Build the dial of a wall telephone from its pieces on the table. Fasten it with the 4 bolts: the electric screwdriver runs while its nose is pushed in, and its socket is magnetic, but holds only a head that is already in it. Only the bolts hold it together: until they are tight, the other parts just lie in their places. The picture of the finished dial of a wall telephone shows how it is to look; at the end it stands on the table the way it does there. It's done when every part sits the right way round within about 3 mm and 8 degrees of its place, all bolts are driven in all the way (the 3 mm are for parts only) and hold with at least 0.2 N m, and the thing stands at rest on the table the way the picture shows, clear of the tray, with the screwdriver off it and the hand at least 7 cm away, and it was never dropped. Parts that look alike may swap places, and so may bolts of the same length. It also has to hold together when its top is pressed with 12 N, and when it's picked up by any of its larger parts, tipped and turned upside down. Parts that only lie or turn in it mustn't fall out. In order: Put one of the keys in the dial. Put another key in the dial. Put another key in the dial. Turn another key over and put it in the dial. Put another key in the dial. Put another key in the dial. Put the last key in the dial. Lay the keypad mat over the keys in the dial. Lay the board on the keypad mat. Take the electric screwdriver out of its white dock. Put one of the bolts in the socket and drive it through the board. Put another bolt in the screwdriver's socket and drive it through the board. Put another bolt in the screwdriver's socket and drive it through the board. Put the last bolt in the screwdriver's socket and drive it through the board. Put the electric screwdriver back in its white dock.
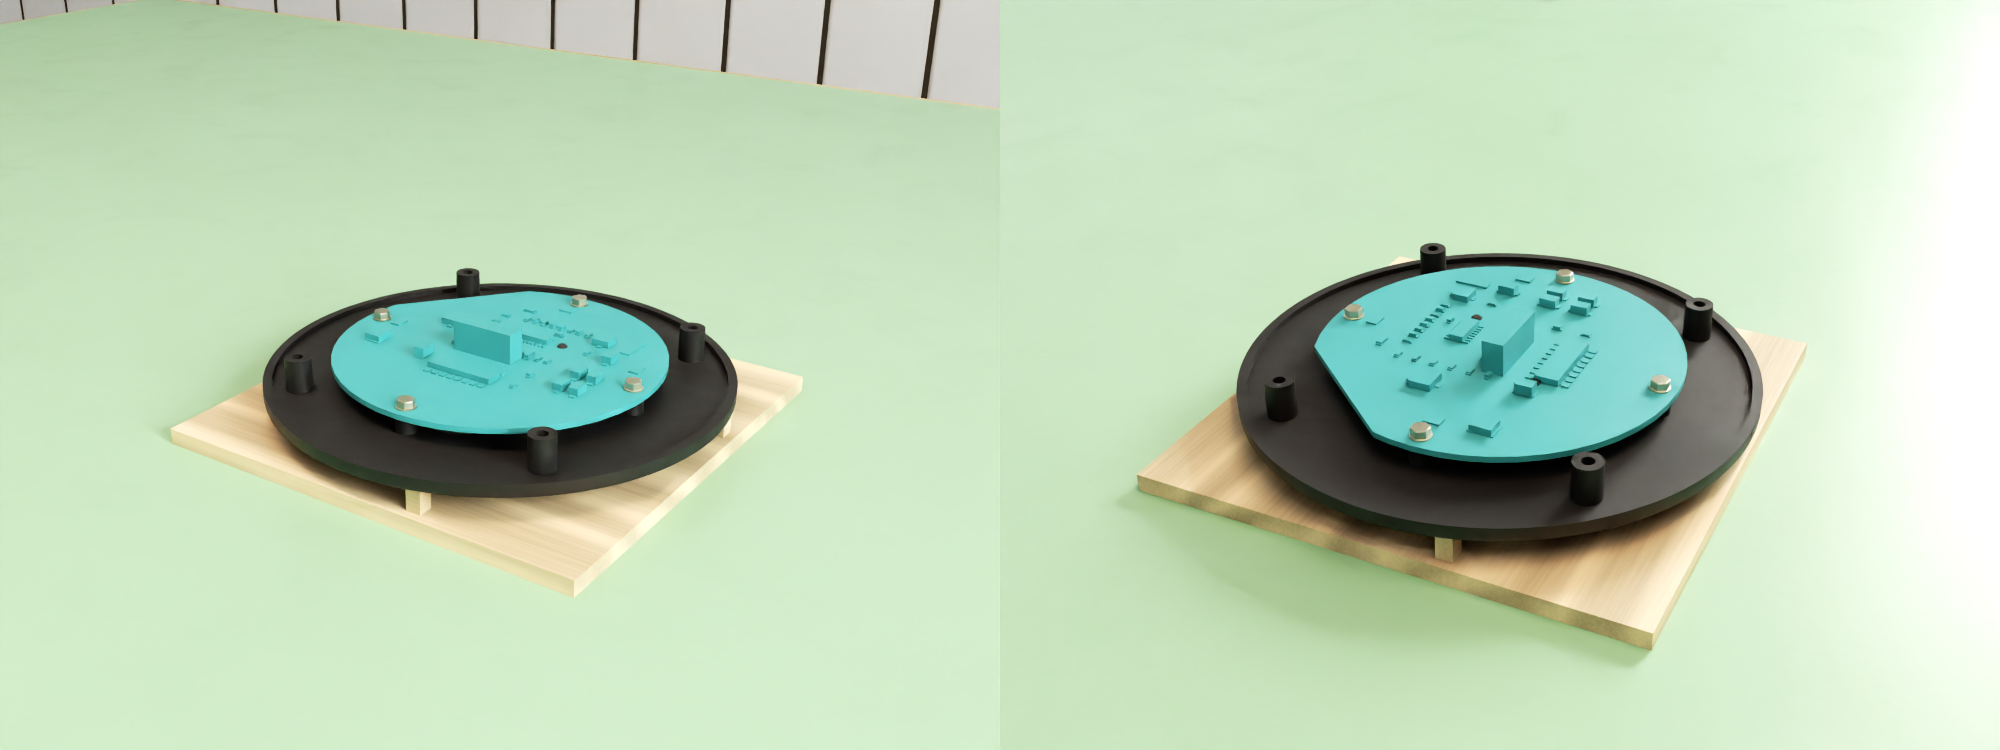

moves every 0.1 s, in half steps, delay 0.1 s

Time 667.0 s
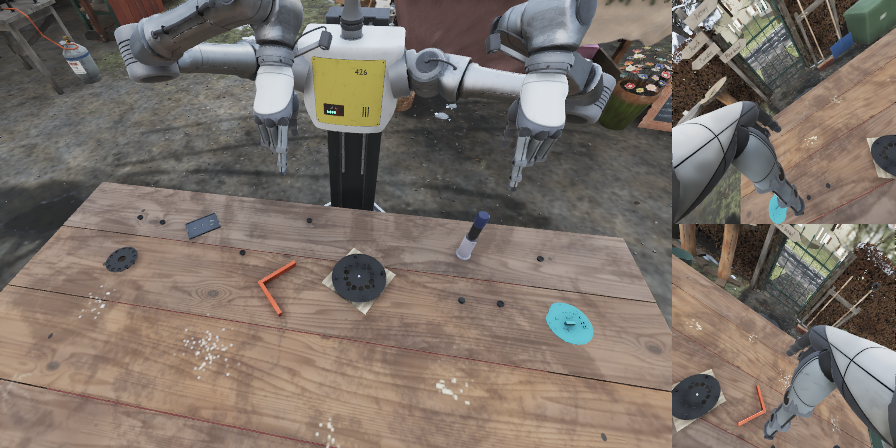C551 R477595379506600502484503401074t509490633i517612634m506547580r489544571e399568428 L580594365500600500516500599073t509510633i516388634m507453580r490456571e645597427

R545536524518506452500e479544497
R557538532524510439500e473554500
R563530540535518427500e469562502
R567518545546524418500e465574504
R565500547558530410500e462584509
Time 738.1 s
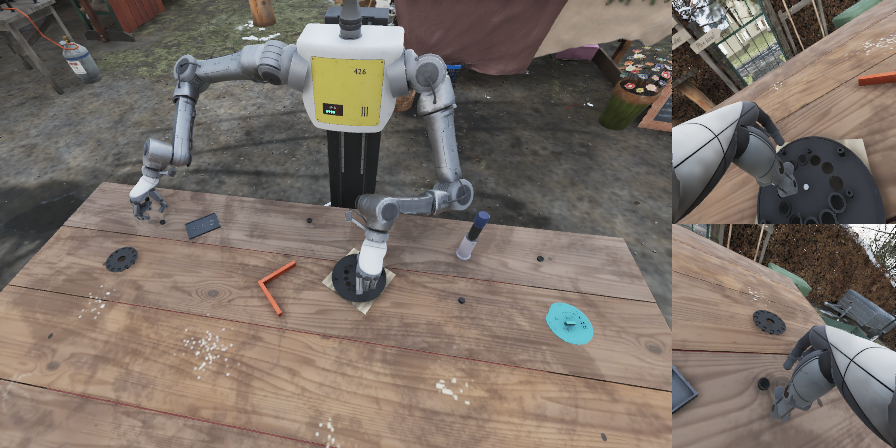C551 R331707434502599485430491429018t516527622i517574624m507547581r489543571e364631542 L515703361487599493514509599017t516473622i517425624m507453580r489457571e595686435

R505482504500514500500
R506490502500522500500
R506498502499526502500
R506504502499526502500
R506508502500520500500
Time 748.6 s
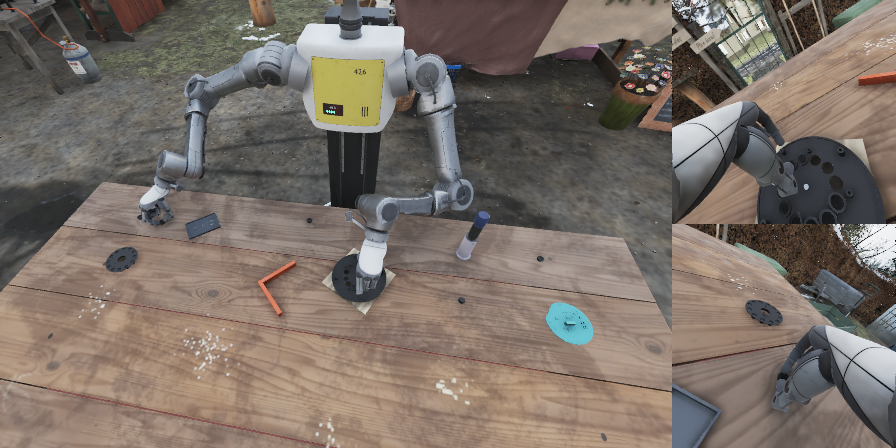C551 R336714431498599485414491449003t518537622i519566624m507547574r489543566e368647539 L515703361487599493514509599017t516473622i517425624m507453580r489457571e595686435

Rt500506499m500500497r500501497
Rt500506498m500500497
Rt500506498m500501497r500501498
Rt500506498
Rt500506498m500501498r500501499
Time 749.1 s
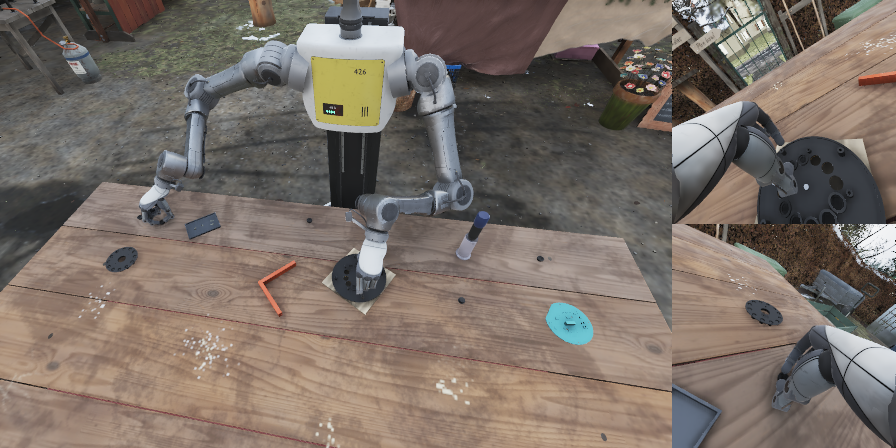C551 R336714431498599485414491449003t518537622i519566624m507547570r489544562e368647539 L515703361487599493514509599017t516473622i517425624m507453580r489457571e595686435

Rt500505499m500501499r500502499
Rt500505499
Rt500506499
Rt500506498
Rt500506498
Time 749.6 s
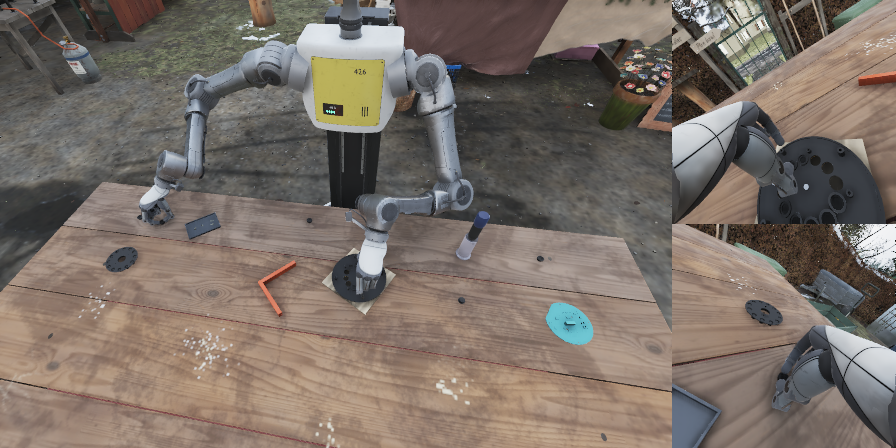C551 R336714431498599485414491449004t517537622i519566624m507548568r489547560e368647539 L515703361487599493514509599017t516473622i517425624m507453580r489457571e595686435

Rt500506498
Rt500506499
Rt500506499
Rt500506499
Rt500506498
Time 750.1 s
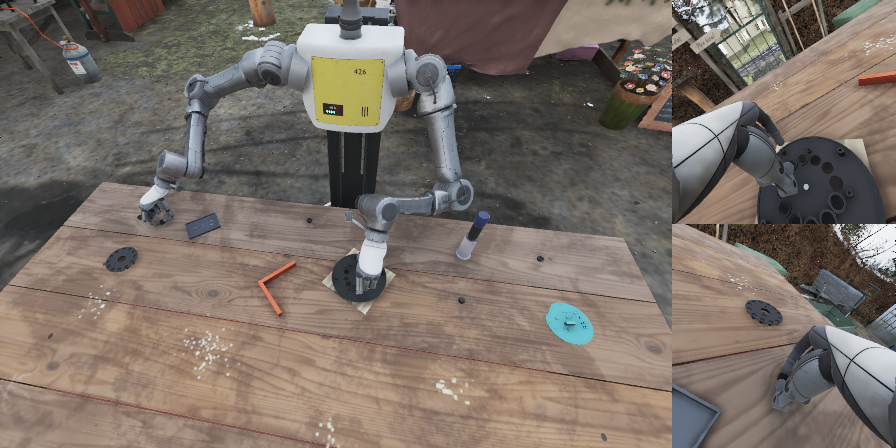C551 R336714431498599485414491449004t517537622i519566624m507548568r489547560e368647539 L515703361487599493514509599017t516473622i517425624m507453580r489457571e595686435

Rt500506498
Rt500506498
Rt500506498
Rt500506498
Rt500506498
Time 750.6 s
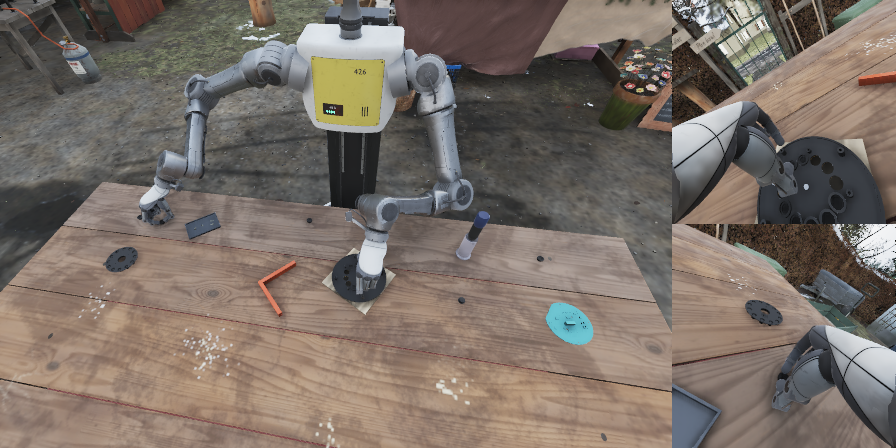C551 R336714431498599485414491449004t517537622i519566624m507548568r489547560e368647539 L515703361487599493514509599017t516473622i517425624m507453580r489457571e595686435

Rt500506499
Rt500506499
Rt500506499
Rt500506498
Rt500506498
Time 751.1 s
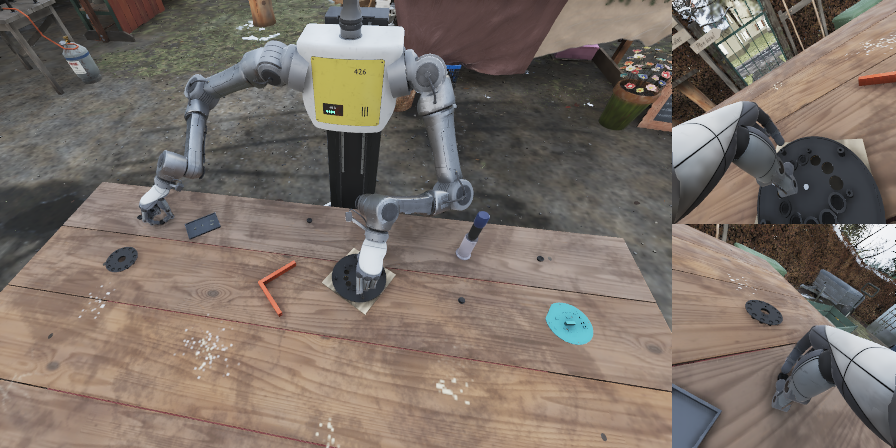C551 R336714431498599485414491449004t517537622i519566624m507548568r489547560e368647539 L515703361487599493514509599017t516473622i517425624m507453580r489457571e595686435

Rt500506498
R502496501t500506498 L507490501
R500488503t500506498 L518476500
R508480499t500505499i501492497 L541470499500496500500e530486497
R521472494t500505499 L572472497500488500500
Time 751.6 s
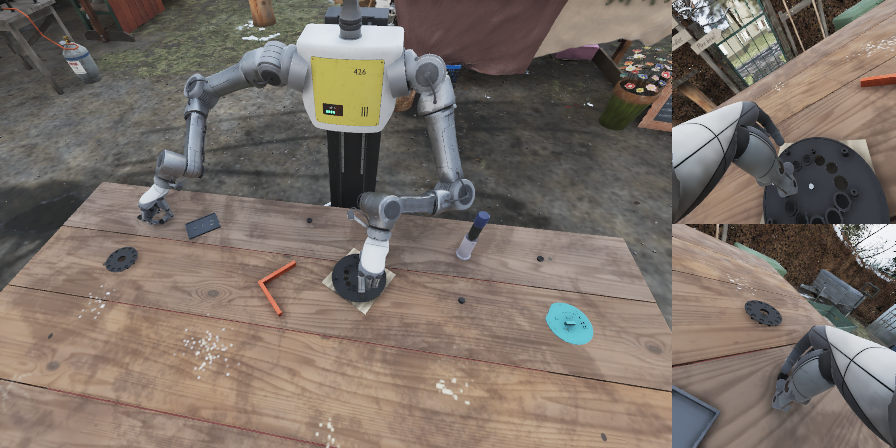C551 R336713432499599485414491449004t517537622i519566624m507548568r489547560e368646539 L516701361487599493515509599017t516473622i517425624m507453580r489457571e596685434

R543470487500498500500t500505498 L595482495500478500500
R565472480500494500500t500506498e493498486 L603490495500470500500
R579476474500488500500t500506498 L603498495500464500500
R585480470500482500500t500506498 L603504495500462500500e533502532
R586484472500476500500t500506498 L600508495500462500500
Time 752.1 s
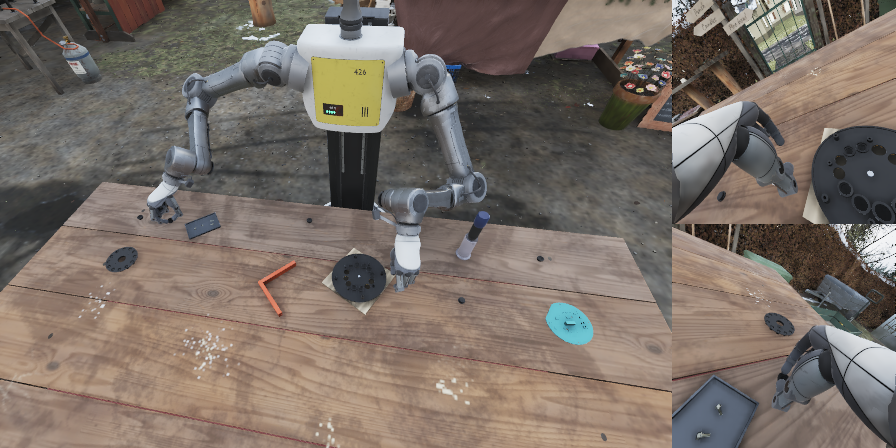C551 R350706426499599485418491444004t517537622i518565624m507548568r489547560e367645537 L542697359489599490490509599017t516473622i517425624m507453580r489457571e608684440

R586486472500472500500t500506498 L602510496500462497500
R586488472501470498500t500506498e491498476 L600510498500462497500
R586490472501470498500t500506499 L599512496501462498500
R583490472498468499500t500505499 L599514494500460500500e519498524
R585490470498466499500t500505499 L599518494498460499500
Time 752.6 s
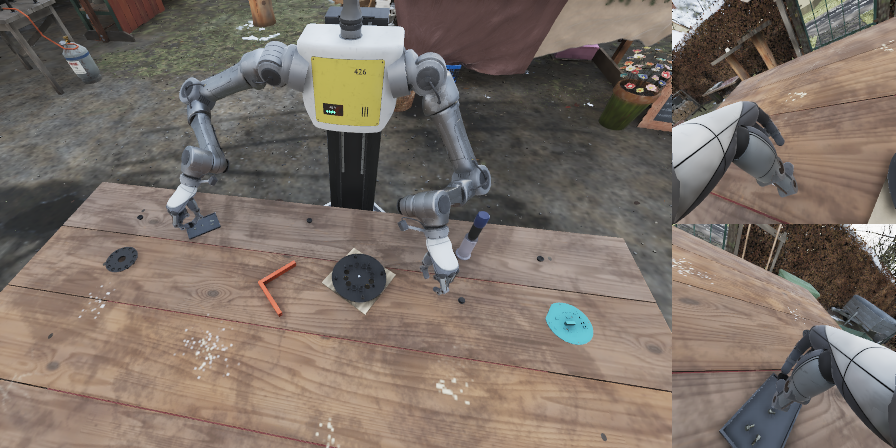C551 R373704419502599486434491425004t517537622i518565624m507548568r489547560e366647532 L568700358493599487457509590017t516473622i517425624m507453580r489457571e614685449

R585490470500464497500t500506498 L599520494500462497500
R586490469501464498500t500506498e489500458 L596524497501464498500
R585492470500464500500t500506498 L582524498500472500500
R586492469498464499500t500505498 L559524499498482499500
R586492469500464497500t500505499 L534518501
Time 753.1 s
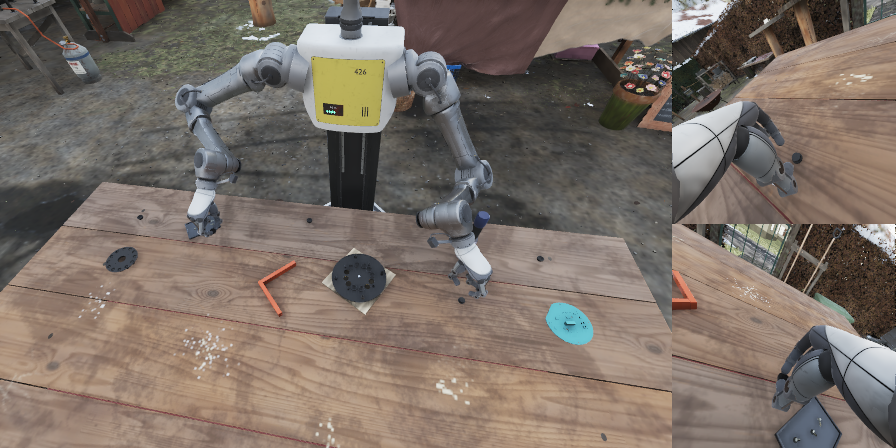C551 R395702410507599487461491408004t517537622i518565624m507548568r489547560e364648522 L592705356497599486433508574017t516473622i517425624m507453580r489457571e618685455

R586494469500462497500t500505499i502492496e495504445 L514510502
R585496470500462497500t500506499 L503502500
R585496473498462499500t500506498
R588496473498462499500t500506498
R588496473500462497500t500505498i501492496
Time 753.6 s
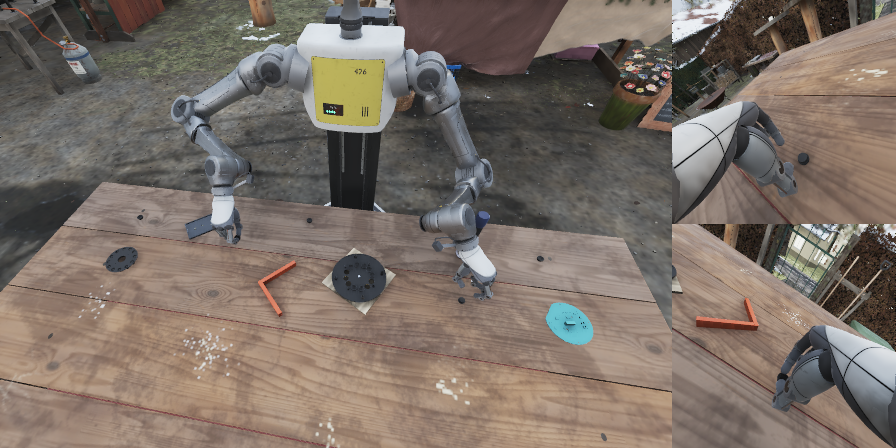C551 R418701402511599490494490401004t517537622i519565624m507548568r489547560e364651508 L594707356498599485432509572017t516473622i517425624m507453580r489457571e619685457

R585496470501462498500t500505499
R586496469501462498500t500505499
R586496469498462499500t500506499
R586496469498462499500t500506498
R584496468500462497500t500506498
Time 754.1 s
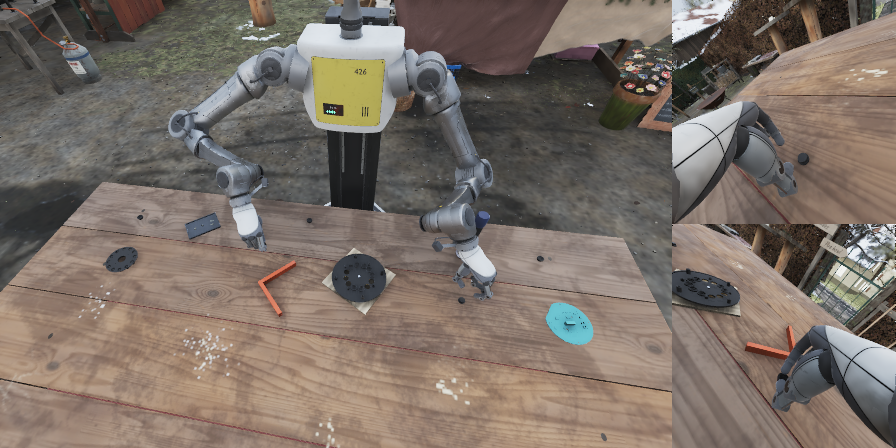C551 R438701395513599494525491404004t517537622i519565624m507548568r489547560e367654490 L594707356498599485432509572017t516473622i517425624m507453580r489457571e619685457

R583498466501460498500t500506498
R584500468501460498500t500505499
R584500468498462499500t500505499
R585500470498464499500t500505499
R585500470500462497500t500506498
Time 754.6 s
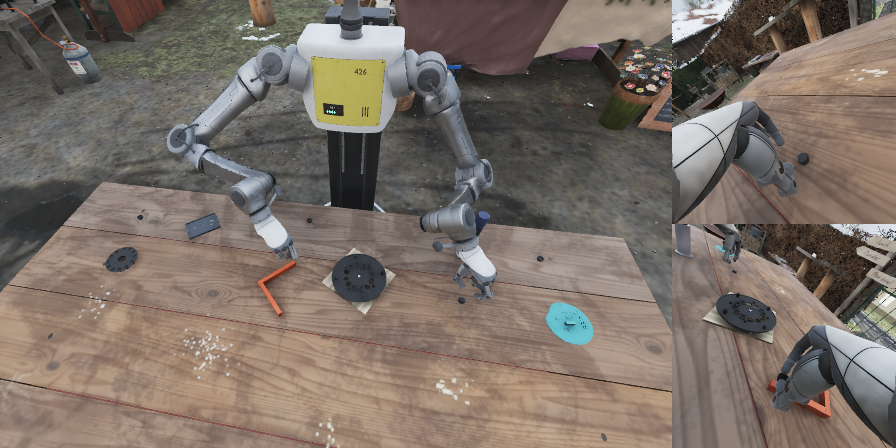C551 R463701386515599500560491420004t517537622i519565624m507548568r489547560e374654467 L595707356498599485432509572017t516473622i517425624m507453580r489457571e619685457

R585502470501462498500t500506498
R584504468500464500500t500505498
R586504469498464499500t500505499
R585504470498466499500t500505499
R583504469498468499500t500505499
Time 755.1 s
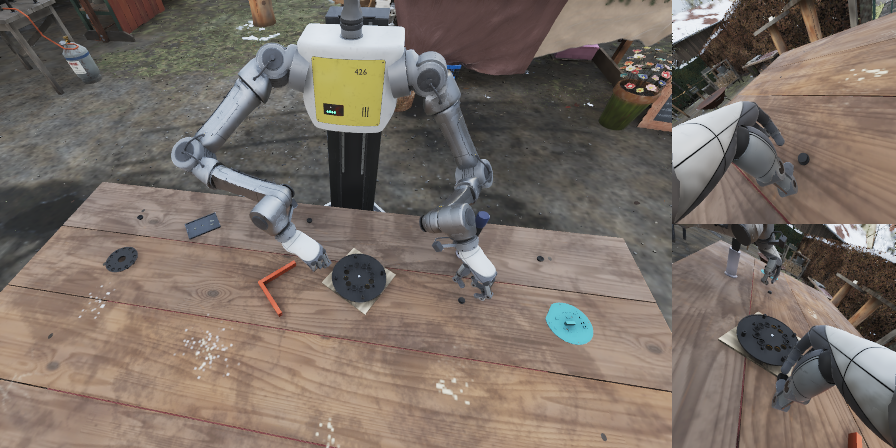C551 R485703378514599505583491445004t517537622i519565624m507548568r489547560e387651445 L595707356498599485432509572017t516473622i517425624m507453580r489457571e619685457

R583504469500470500500t500506498
R573508474500478500500t500506498e567486439
R554512481498488499500t500505498 Le504496493
R532510491t500505499
R511504499t500505499
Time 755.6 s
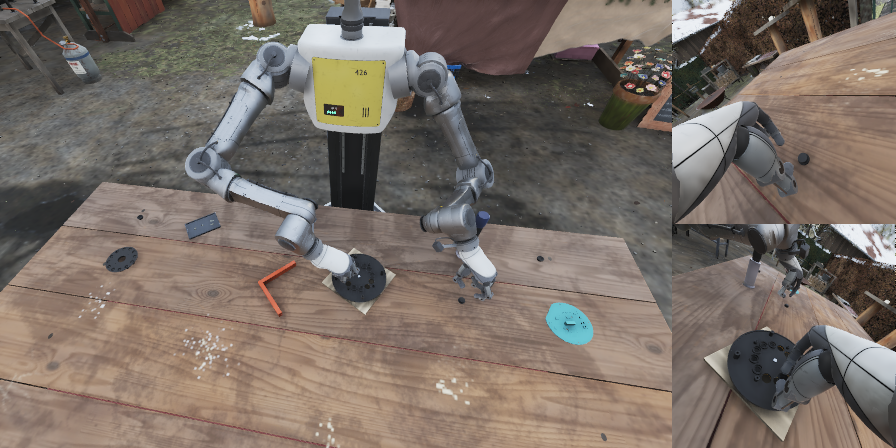C551 R503705371513599508592491462004t517537622i519565624m507548568r489547560e404648428 L595708356498599485432509572017t516473622i517425624m507453580r489457571e619685457

Rt500505499
Rt500506499
R499498502t500506499
Rt500506498
Rt500505498
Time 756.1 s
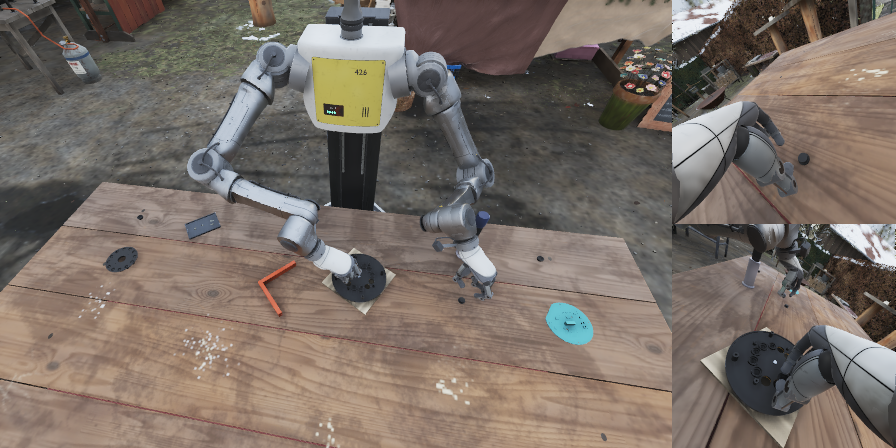C551 R504706370513599508592491462004t517537623i519565624m507548568r489547560e405649428 L595707356498599485432509572017t516473622i517425624m507453580r489457571e620685457

Rt500505498
Rt500505499
Rt500505499
Rt500505499
Rt500506498
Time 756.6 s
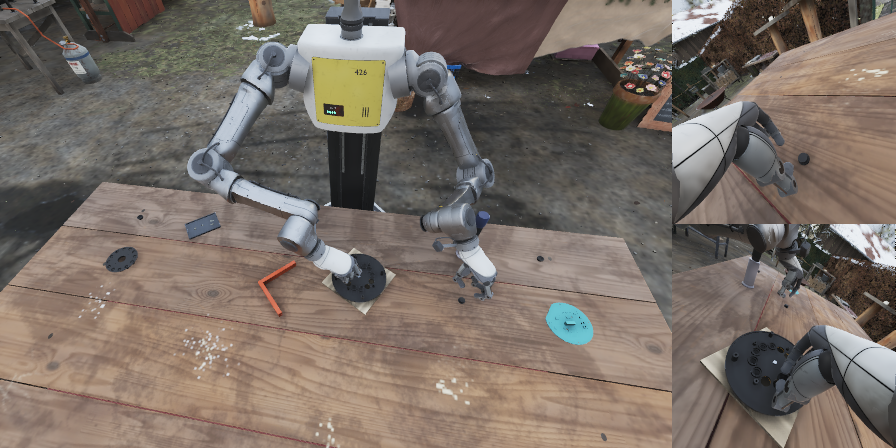C551 R504706370513599507592491462004t517537622i519565624m507548568r489547560e405649428 L595707356498599485432509572017t516473622i517425624m507453580r489457571e620685457

Rt500506498
Rt500506499
Rt500505499
hold
hold
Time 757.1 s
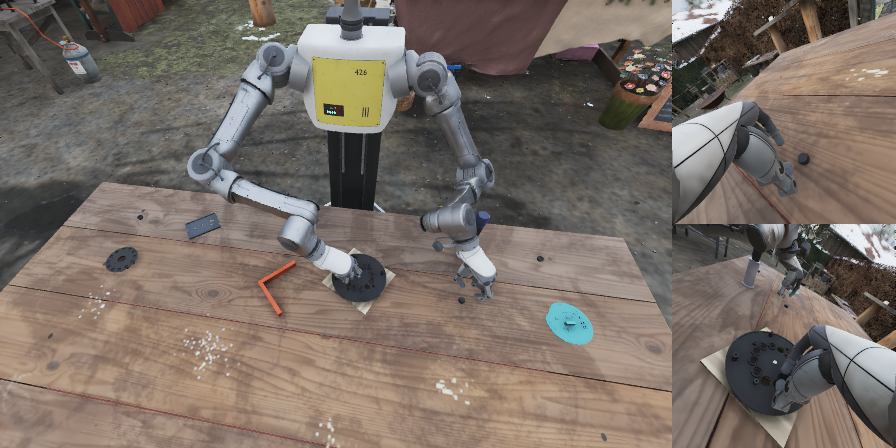C551 R504706370513599507592491462004t517537623i519565624m507548568r489547560e405649428 L595707356498599485432509572017t516473622i517425624m507453580r489457571e620685457

Rt500506498
Rt500505498i500497500
Rt500505499
Rt500504499
Rt500504499i500498499
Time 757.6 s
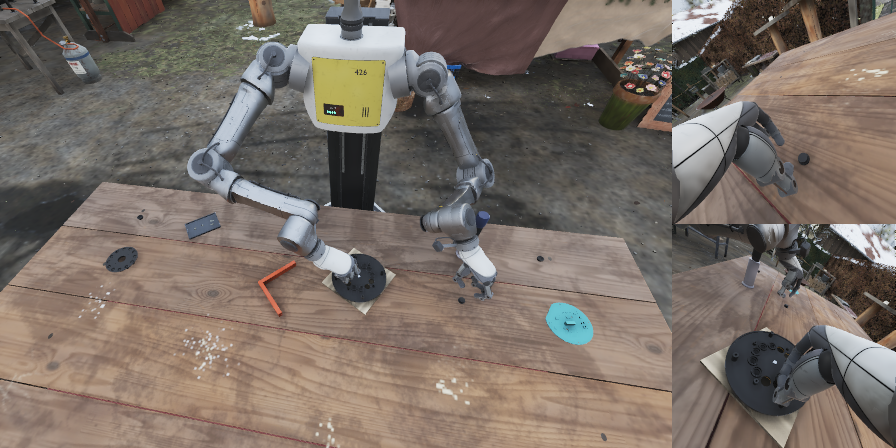C551 R504706370513599507592491462000t519544621i520557621m507548568r489547560e405649428 L595707356498599485432509572017t516473622i517425624m507453580r489457571e620685457

Rt500504499i501497499
Rt500503499
Rt500503499
Rt500504499i500496499
Rt500504499
Rt500504499
Ri501496499
R499506502t500505498
R499498502t500505498
Rt500505498i500495498
Rt500505498
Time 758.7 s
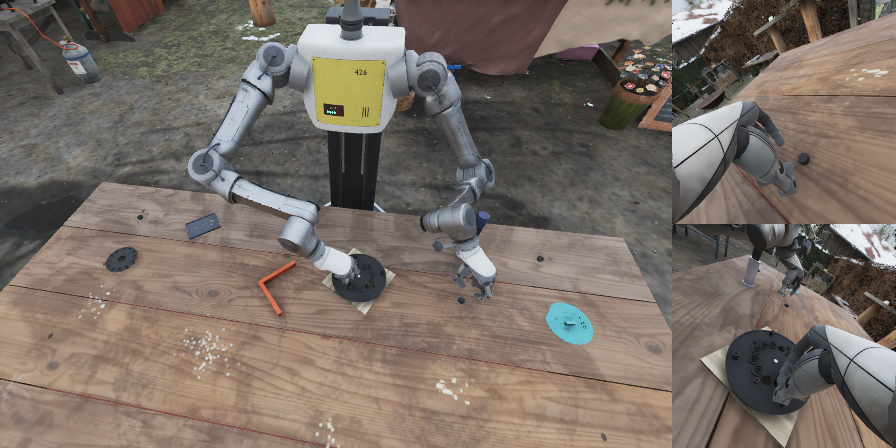C551 R504707370513599508592491462000t519545622i520557623m507548568r489547560e405649428 L595707356498599485432509572017t516473622i517425624m507453580r489457571e620685457

Rt500505498
Rt500506498i501495498
Rt500506498
Rt500506498
Rt500506498
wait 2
R497490497t500502499i500499499m500500502r500499501
R496482489t499492500i499509500m500500504r500497506
R493480483t497484501i498516501m500500507r500498507
R492482479t497483500i498516501m500499510r500500507
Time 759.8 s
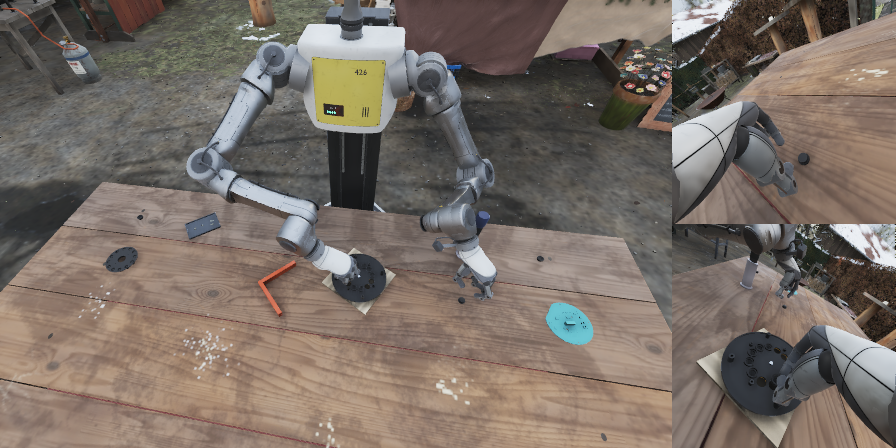C551 R504704369513599507592490462000t518541622i519561623m507548571r489545564e405648427 L595707356498599485432509572017t516473622i517425624m507453580r489457571e620685457

R493488486r500499506
Rm500499505
R497498503
hold
hold
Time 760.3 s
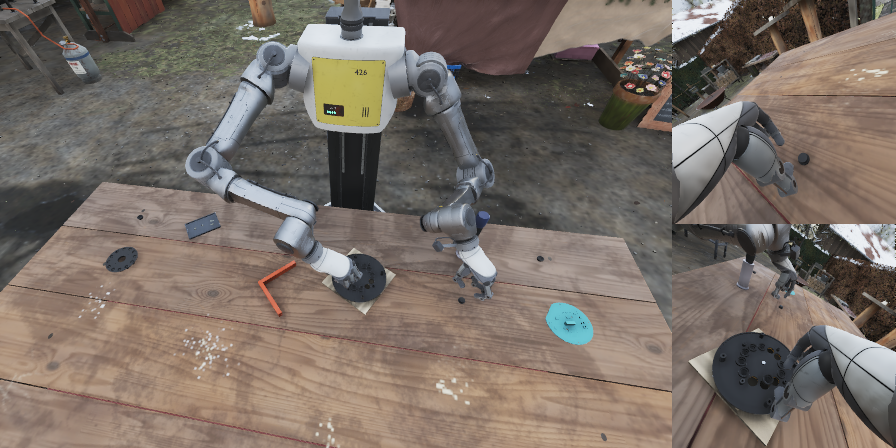C551 R503702366513599508592491462018t516526622i518574624m507547580r489543571e406646426 L595707356498599485432509572017t516473622i517425624m507453580r489457571e620685457

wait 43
R503502505
R508508512500498500500
R513516519
R514526520
R511528515
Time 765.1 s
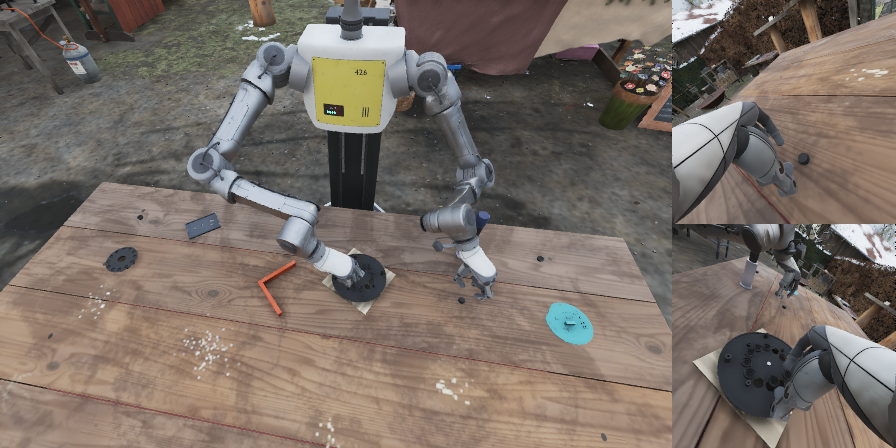C551 R505705368513599508592491463018t516526622i518574624m507547580r489543571e406647426 L595707356498599485432509572017t516473622i517425624m507453580r489457571e620685457

R506524508
R500516503
R499512502
hold
hold
